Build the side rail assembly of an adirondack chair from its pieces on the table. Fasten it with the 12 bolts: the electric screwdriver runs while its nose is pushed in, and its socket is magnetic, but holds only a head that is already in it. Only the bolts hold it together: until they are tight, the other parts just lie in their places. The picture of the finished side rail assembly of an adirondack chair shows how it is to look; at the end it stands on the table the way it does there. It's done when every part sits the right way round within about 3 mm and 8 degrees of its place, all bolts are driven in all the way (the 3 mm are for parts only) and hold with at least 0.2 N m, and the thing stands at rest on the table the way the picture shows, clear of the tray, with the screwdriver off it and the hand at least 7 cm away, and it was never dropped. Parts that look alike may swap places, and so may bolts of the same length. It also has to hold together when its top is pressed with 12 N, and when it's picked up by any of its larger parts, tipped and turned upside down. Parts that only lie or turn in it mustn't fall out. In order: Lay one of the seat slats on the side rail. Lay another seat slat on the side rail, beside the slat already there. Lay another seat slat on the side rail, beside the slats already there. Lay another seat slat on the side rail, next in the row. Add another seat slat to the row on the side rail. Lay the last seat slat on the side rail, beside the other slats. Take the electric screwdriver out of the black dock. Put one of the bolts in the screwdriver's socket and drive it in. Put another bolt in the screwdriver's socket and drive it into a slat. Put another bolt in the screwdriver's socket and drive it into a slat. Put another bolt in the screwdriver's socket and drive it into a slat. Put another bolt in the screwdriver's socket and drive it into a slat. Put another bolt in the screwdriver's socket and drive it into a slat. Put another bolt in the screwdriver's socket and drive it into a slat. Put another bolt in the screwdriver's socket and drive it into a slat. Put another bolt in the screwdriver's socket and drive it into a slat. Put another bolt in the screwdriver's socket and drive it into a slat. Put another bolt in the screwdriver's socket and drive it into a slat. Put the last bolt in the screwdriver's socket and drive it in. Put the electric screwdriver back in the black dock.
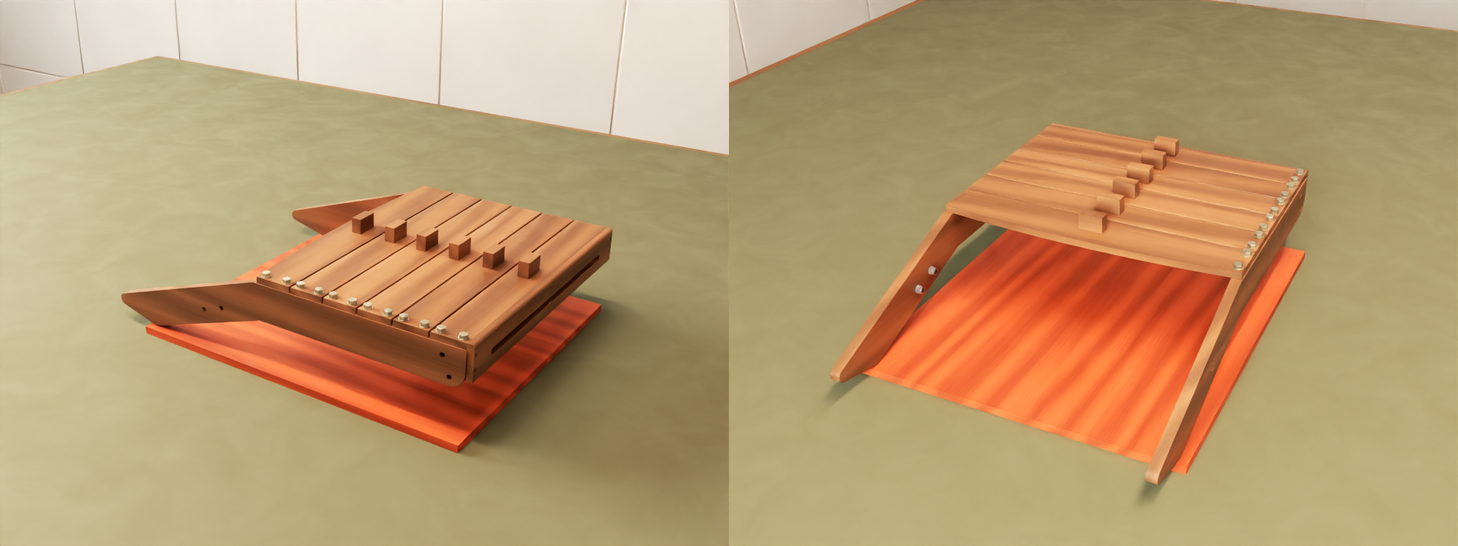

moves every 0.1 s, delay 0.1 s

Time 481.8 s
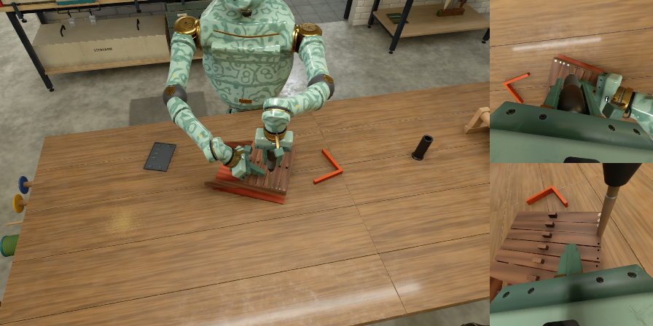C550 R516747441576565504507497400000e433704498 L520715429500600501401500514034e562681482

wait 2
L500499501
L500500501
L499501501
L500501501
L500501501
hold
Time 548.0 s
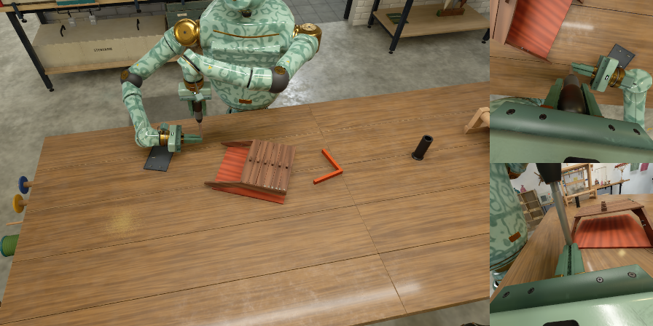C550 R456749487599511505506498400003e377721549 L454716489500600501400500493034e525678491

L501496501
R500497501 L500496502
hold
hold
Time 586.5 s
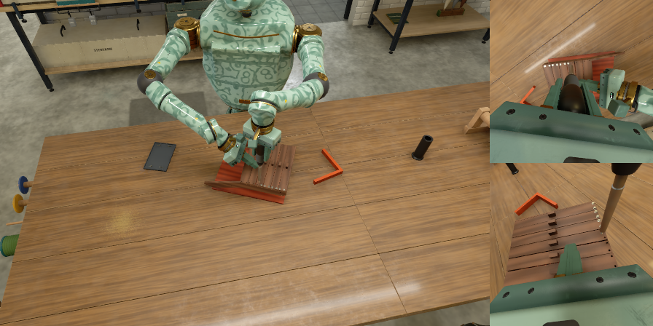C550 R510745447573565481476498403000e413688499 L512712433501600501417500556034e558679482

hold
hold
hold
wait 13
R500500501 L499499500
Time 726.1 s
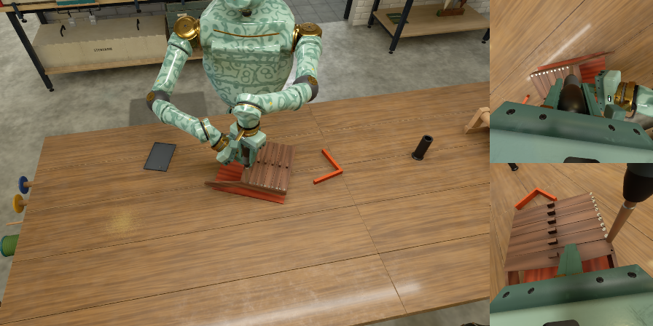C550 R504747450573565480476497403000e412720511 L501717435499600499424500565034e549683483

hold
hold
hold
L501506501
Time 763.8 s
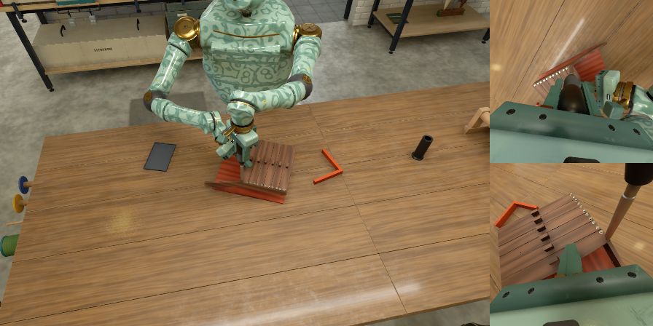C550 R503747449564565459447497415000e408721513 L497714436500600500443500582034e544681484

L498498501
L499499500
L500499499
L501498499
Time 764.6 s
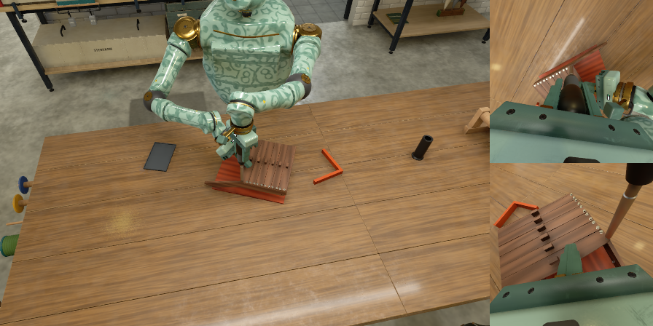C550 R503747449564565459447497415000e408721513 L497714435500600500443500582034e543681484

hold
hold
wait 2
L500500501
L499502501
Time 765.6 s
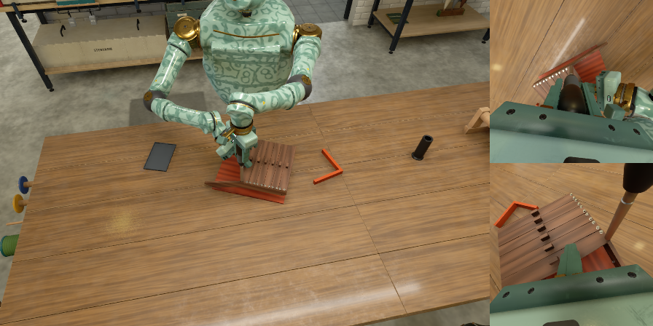C550 R503747449564565459447497415000e408721513 L497716435500600500443500582034e544682484

hold
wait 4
L500503501
L500506501
L500508501
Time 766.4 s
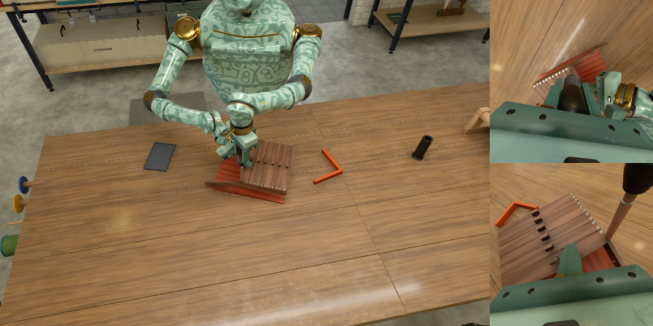C550 R503747449564565459447497415000e408721513 L497716436500600499443501582034e544682484

L500509500
hold
L500506500
hold
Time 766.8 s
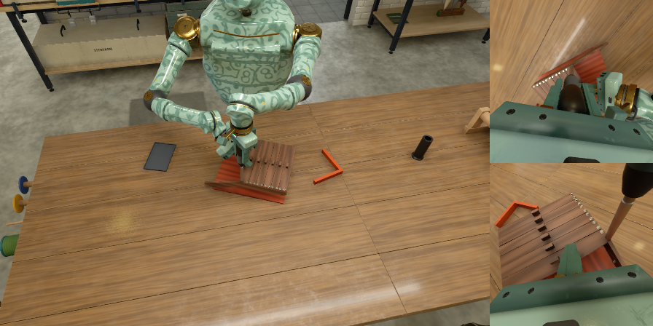C550 R503747449563565459447497415000e408721513 L497717436500600499443501582034e544683484

hold
hold
hold
hold
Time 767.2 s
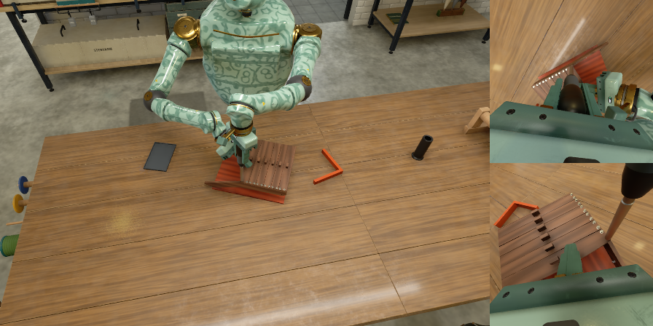C550 R503747449564565459447497415000e408721513 L497717436500600499443501582034e544683484

hold
hold
hold
hold
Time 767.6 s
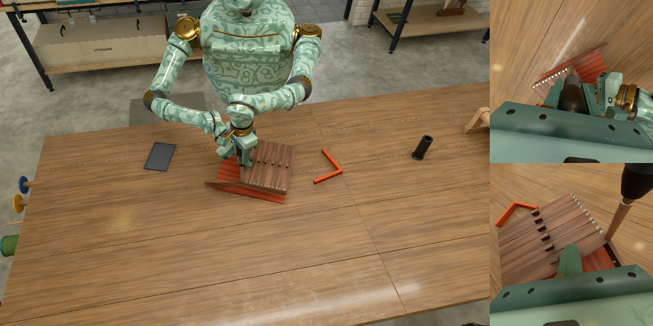C550 R503747449564565459447497415000e408721513 L497717436500600500443501582034e544683484

hold
L500505500
hold
hold
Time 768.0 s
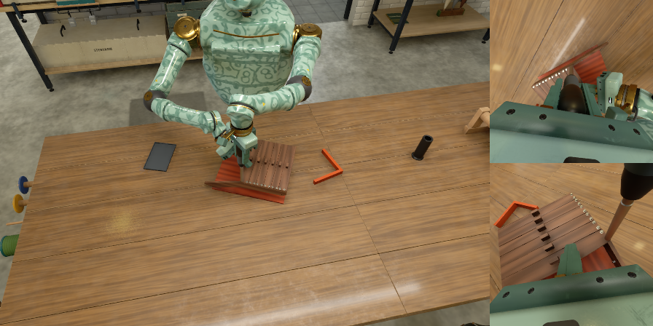C550 R503747449563565459447497415000e408721513 L497717435500600500443500582034e544683484

L500505501
hold
L500505500
hold
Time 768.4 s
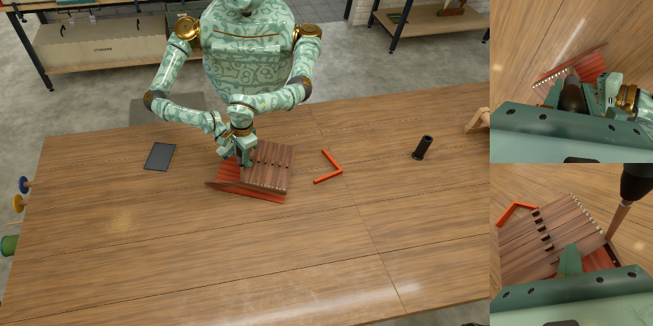C550 R503747449563565459447497415000e408721513 L497717436500600499443501582034e544683484

hold
L500505501
hold
L500505500
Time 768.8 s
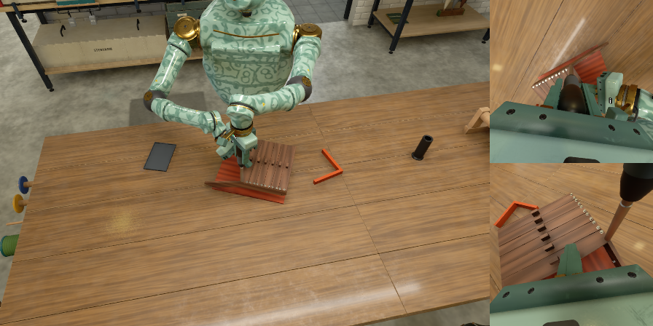C550 R503747449563565459447497415000e408721513 L497718436500600499443501582034e544683484

hold
hold
hold
L500505501
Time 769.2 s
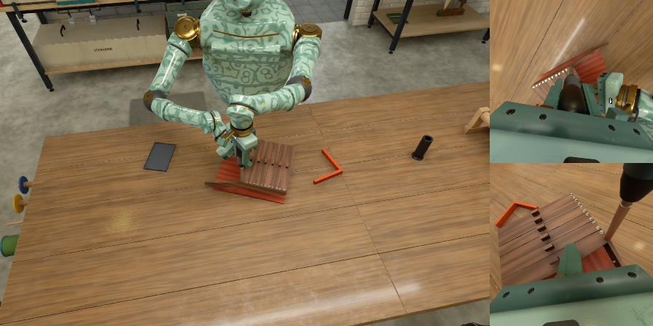C550 R503747449563565459447497415000e408721513 L497718435500600500443500582034e544683484

hold
hold
hold
hold
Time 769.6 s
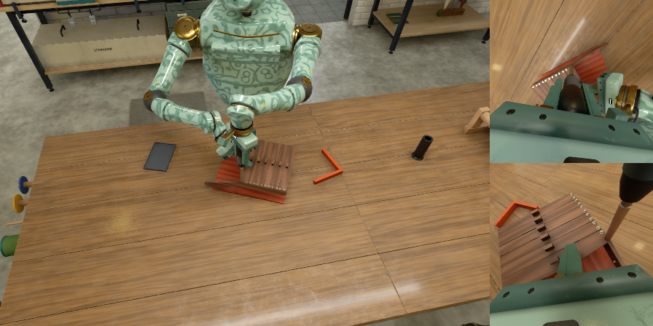C550 R503747449563565459447497415000e408721513 L497718436500600499443501582034e544684484

hold
Le496508501
hold
hold
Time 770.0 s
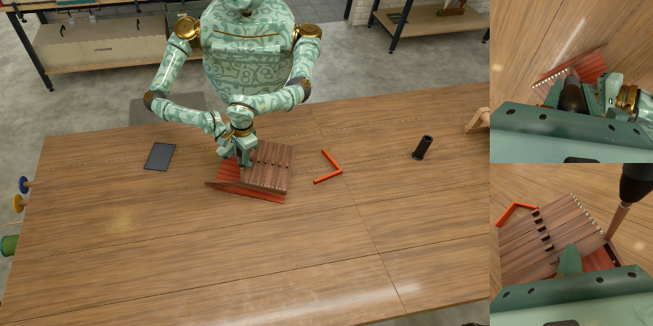C550 R503747449563565459447497415000e408721513 L497718436500600499443501582034e543684484

L500503500
L500500500
R500500500 L500496500
L500495500
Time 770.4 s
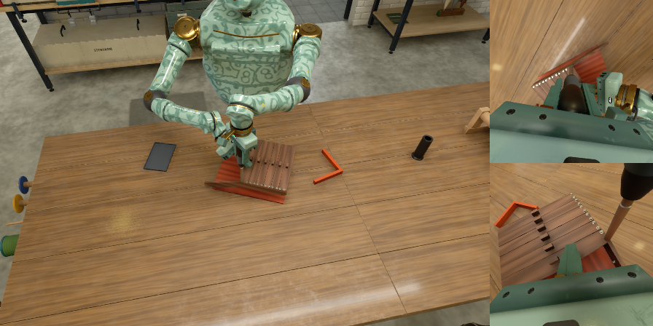C550 R503747449564565459447497415000e408721513 L497717435500600500443500582034e543684484

L500493501
L499489501
R498495502 L499486501
R495485504 L500485501
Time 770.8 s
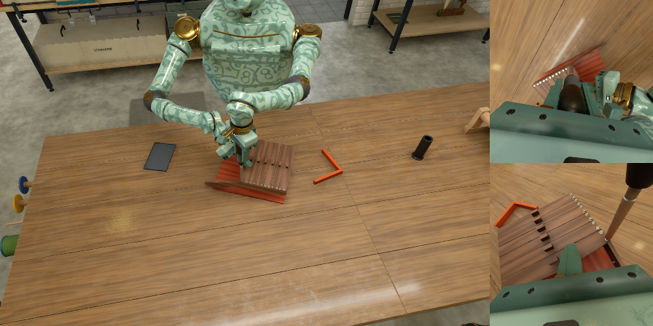C550 R503747449564565459447497415000e408721513 L496714435500600500443500582034e542682484

R486478508501500502500 L501484501
R475477513503500506500 L500483501
R464482517506500510506 L499487501
R457489519509500513500 L499493501
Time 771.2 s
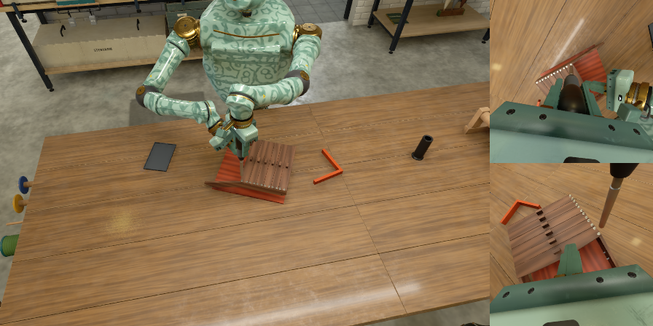C550 R495738453559570460447497415000e402715513 L496708435500600500443500582034e541677485

R453494519510499515507
R452496520510499516500
R452496521510500516504
R452495522510500516500
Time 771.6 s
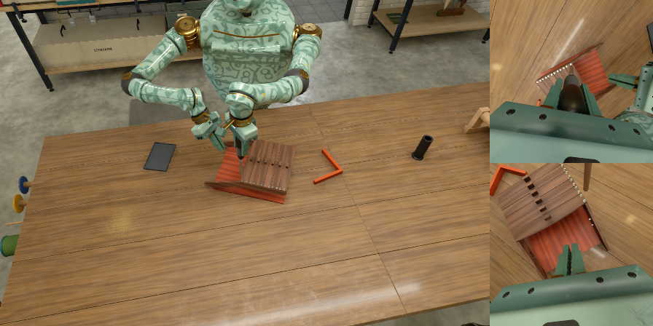C550 R474736462542586471448497415006e391702515 L496707435500600500443500582034e541676485

R452494521510500517500
R452494519511500517500
R453494518511500516503
R453493519510500516500
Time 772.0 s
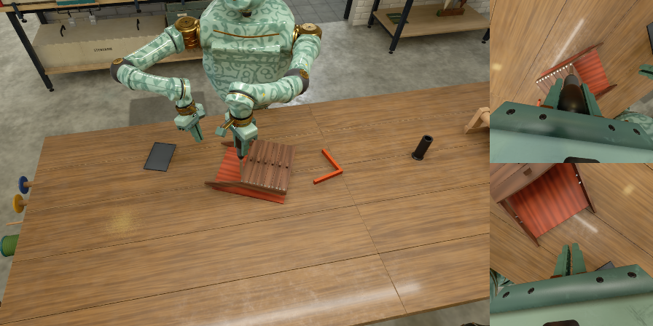C550 R456734470523596483448497415006e383690520 L496707435500600500443500582034e541676485

R458493518509500514500
R466494515507500511500
R476496512505500508500
R484498508504500506500
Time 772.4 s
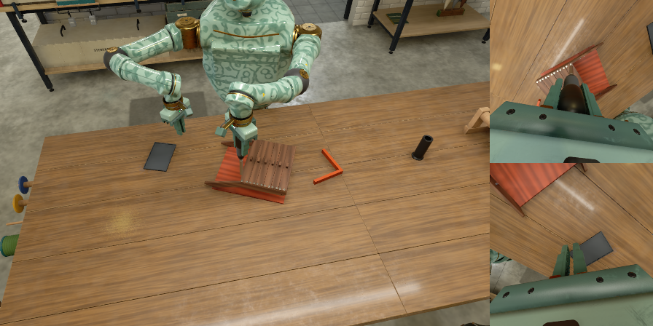C550 R438731477504600495449498414008e378682524 L496707435500600500443500582034e541676485

R491499505
hold
hold
hold
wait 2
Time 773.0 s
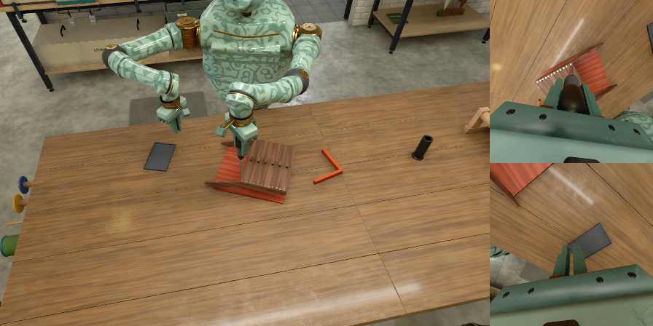C550 R433731479498600499449498414008e377680526 L496707435500600500443500582034e541676485

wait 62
L502498502e506497499
L507498504500497500500
L514497509500493500500e527498495
L522497515500490500500
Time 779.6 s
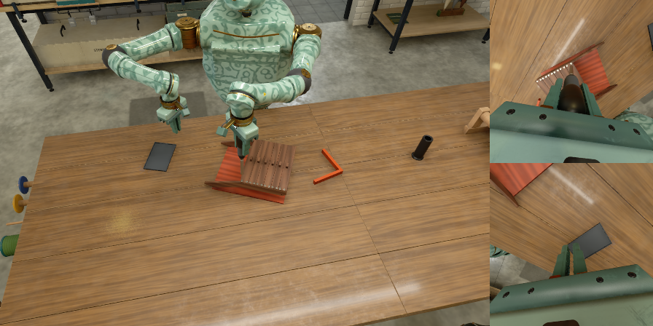C550 R433731479498600499449498414008e377680526 L497707436500600500442500581034e544676484

L530497521501486500500
L537496525501483500500
L541495527501481500500
L541496528502481500500
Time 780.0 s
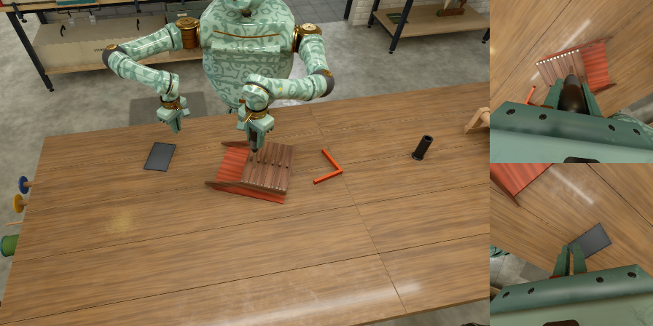C550 R433731479499600499449498414008e377680526 L510706444500600499426501568034e565675482

L540497528502481500500
L541496530501480500500
L542495530501480499500
L542495529501481499500
